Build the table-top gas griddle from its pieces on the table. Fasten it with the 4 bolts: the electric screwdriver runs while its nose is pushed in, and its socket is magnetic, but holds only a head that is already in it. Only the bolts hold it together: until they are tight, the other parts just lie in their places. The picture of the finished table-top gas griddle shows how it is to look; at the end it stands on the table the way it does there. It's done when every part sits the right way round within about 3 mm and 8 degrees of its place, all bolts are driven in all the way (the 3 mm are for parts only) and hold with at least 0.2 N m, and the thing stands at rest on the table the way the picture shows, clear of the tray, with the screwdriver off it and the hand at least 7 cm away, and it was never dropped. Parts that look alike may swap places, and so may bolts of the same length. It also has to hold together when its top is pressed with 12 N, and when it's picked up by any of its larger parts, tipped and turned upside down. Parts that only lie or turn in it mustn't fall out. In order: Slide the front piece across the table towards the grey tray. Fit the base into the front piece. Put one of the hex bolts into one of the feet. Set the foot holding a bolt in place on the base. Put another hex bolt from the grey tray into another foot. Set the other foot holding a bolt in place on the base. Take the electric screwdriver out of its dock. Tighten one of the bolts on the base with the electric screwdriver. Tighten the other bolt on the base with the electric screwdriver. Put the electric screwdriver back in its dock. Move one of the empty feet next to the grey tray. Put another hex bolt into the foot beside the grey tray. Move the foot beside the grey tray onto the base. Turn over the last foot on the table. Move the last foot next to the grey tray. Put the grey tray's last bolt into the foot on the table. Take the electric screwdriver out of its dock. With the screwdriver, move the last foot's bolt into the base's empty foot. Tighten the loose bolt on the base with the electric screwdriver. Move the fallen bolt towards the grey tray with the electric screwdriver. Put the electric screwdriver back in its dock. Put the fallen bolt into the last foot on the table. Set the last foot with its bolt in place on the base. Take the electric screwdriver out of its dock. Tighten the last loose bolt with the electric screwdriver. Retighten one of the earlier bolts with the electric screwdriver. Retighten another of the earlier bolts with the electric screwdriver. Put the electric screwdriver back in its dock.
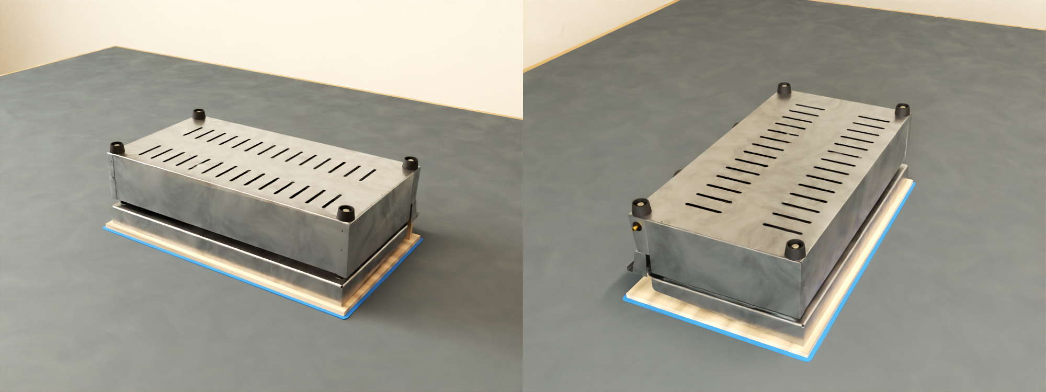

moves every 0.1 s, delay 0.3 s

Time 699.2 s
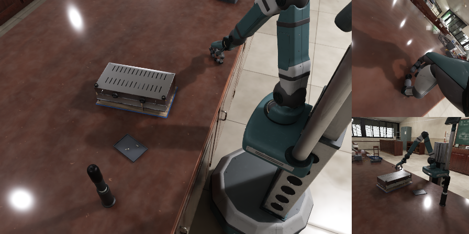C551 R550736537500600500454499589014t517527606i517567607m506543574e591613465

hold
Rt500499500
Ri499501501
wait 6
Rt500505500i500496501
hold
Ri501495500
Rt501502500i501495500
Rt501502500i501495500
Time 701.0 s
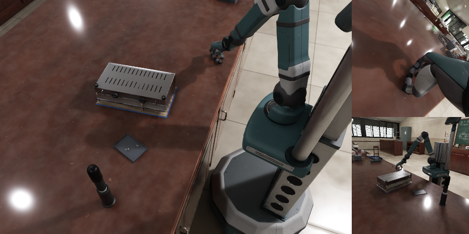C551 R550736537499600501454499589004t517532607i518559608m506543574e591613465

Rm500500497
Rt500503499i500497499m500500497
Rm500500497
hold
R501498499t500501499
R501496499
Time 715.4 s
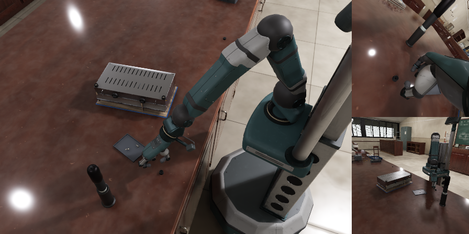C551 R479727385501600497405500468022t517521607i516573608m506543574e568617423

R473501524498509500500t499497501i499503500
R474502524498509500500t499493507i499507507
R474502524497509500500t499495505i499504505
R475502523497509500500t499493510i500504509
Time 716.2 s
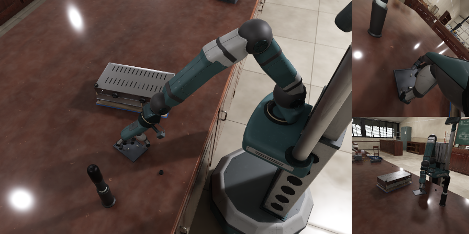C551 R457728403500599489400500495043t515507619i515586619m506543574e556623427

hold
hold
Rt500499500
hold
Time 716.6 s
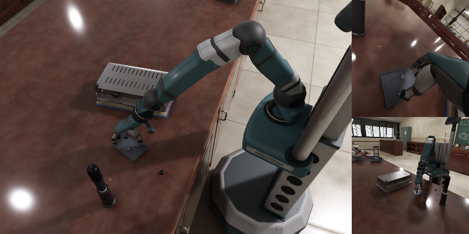C551 R454728406500599488400500499046t515505624i515589624m506543574e554625429

hold
R500500500
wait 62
R495499496501497502500
R489499490503493504500
R483498484506489506500
R480497481507487507500
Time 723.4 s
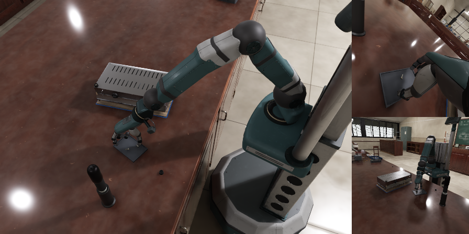C551 R453728405499599488400499498047t515504624i515589624m506543574e553625428

R484500483506489506500
R490506488504493504500
R495508496502497503500
R497505502
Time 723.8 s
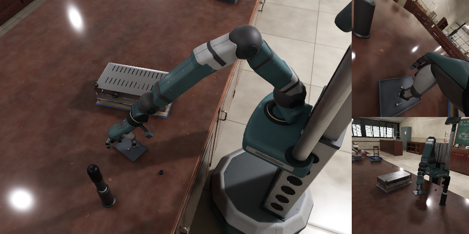C551 R446727400493600496402492483047t515504624i515589624m506543574e550629426

R500502506500501500500
R500501507t498500500
R500501508500501500500
R499501509500501500500
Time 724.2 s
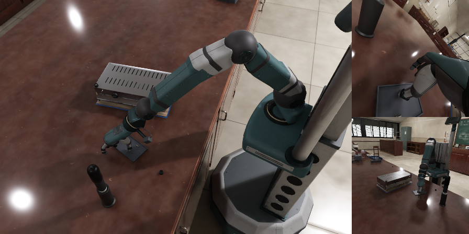C551 R444729399490599498403489479047t515504624i515589624m506543574e548630425

R498501508500502500500
R497501507
R496501506
R496501505500501501500t498501499
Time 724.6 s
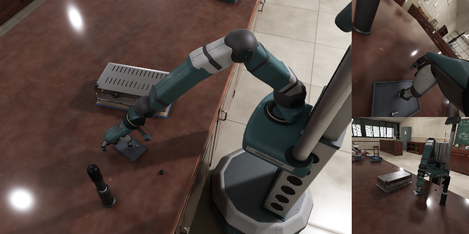C551 R444729402490599498402490481047t514504624i515589624m506543574e548630426

R497501504
R497501503
R497501502
R497501501500500500500t500501499i500499498
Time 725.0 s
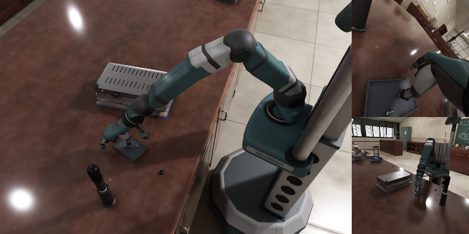C551 R443729404490599498402490482047t514504623i515589624m506543574e547631427

R500497501t502506495i501490485
R502492501499501500500t503511486i502489484
R506491503497504498500t502511486i501491488
R509496507495507496500t501509490i501491496
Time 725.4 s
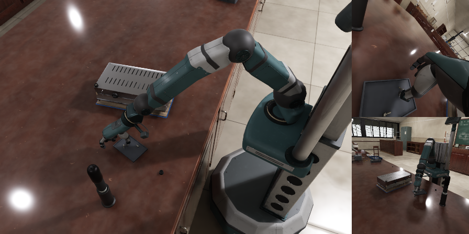C551 R442730405490599498402490483045t513505622i515587623m506543574e547631427

R510500510494509494500t501510496i501491499
R511501511494510494500t502513499i502488500
R511502510495509494500i500495500
R509501509496508495500i501495500
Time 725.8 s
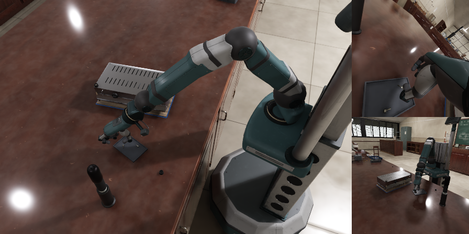C551 R444727406493600494401493490024t516519607i517572608m506543574e549629428

R505500506497505497500i500499499
R503500503t499498498i501493497m500500499
Rt500507495i502486494m500500497
R500500501500500500500t501514492i503483491m500500497
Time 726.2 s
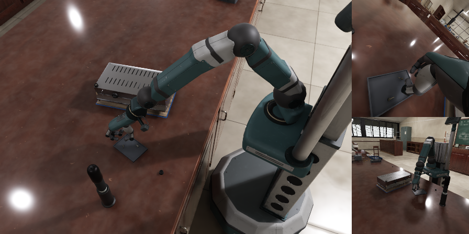C551 R449728410500599487400500503008t518531607i518563608m506543574e551627430

Rt500496502i499505503m500500499
Rt500495503m500500502
Rt500495504m500500503
hold
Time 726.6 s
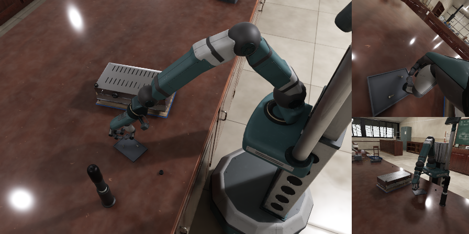C551 R449728410500599487400501504000t518537603i521552603m506543571e551627430

hold
hold
hold
hold
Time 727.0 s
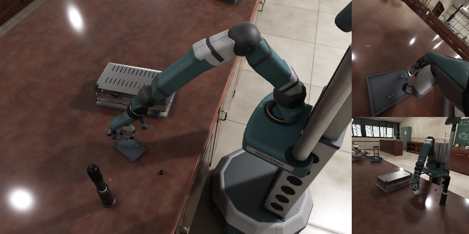C551 R449728410500599487400501504006t518532607i518562608m506543574e551627430

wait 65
R500502497500499500500t500502499i500498499
R499507492501497500500t500506498i501495498m500500498
R498511489502496500500t501509496i502491496m500500497
R498513489502496500500t501510495i502491495m500500497
R499512491501497500500t501506497i501494497m500500497
R500510495t499494503i499506504m500500502
R500507499m500500502
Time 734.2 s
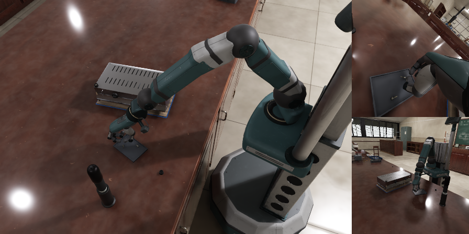C551 R448731407501599489400501500000t519539604i519555605m506543572e548629428

R500504500t499494503m500500502
Ri499502501m500500502
Ri499502500
hold
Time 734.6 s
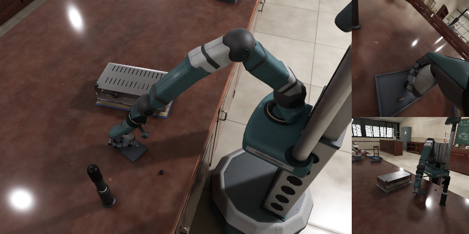C551 R448735406501599489400500498000t518536605i519558608m506543573e547631428

Rt500505500i500496501
Ri500496501
Ri501496500
R501502500i501495499
R501501500t500502500i501495500
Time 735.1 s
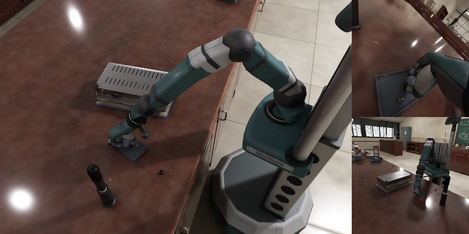C551 R448734405500599489400500498000t518537606i518558608m506543574e547631428

Rt500503500
Rt500499500i499500500
Rt500501498i500498498m500500499
Rm500500497
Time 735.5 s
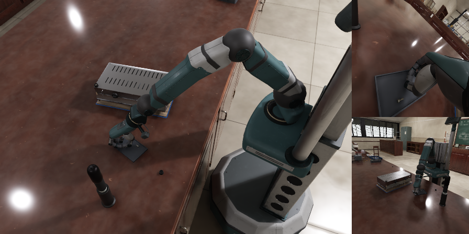C551 R448734406501599489400500498000t518540607i519553608m506543574e547631428

R500501500t500503499
Rm500500497
Rm500500497
Rt500502499m500500497
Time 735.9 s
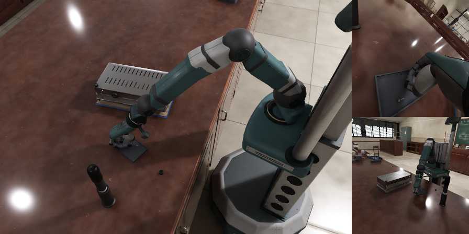C551 R448735406501599489400501498000t518539606i519552608m506543572e547631428

Rm500500497
hold
Rm500501498
hold
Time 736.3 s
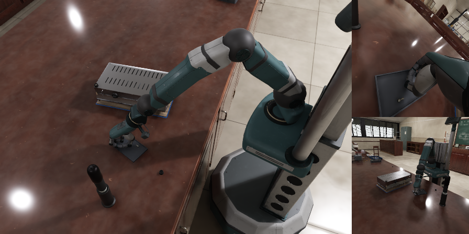C551 R448735406501599489400500498000t518540606i519553608m507543569e547631428

R500499500
R500497500
R500494500
R500492500
R499491500i500497499
